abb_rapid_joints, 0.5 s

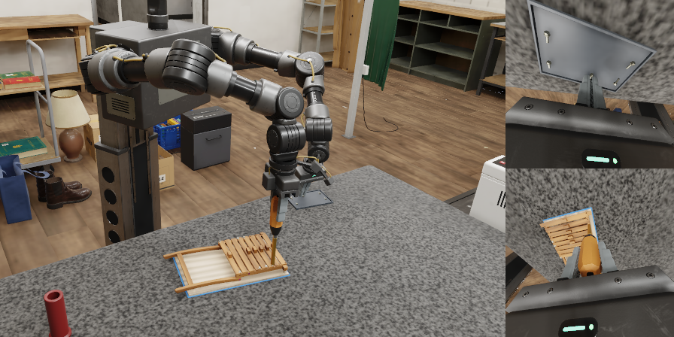R joints 107 16 -128 75 -64 24 -83, 619 -225 200, -2 -3 -100, 78 -62 0, 31. L joints 87 12 -129 75 -66 16 -58, 502 221 17, -26 16 -95, -53 -85 0, 2. Torso joints 748. Base. Camera 1051 -1158 829, -43 79 -44, 86 50 5
T_ROB_R: MoveAbsJ [107.3,16.0,-127.7,75.1,-63.8,24.4,-82.7], vmax, fine, tool0;
T_ROB_R: g_MoveTo 31.4;
T_ROB_L: MoveAbsJ [86.6,11.7,-128.6,75.3,-66.3,15.8,-57.9], vmax, fine, tool0;
T_ROB_L: g_MoveTo 2.1;
Set_torso [748.2];
Set_base [0.0,0.0,0.0];

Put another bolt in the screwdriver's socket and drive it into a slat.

T_ROB_R: MoveAbsJ [107.2,15.8,-127.6,75.2,-63.8,24.3,-82.5], vmax, fine, tool0;
T_ROB_R: g_MoveTo 0.0;
T_ROB_L: MoveAbsJ [86.5,11.6,-128.7,75.1,-66.2,15.8,-58.0], vmax, fine, tool0;
T_ROB_L: g_MoveTo 3.3;
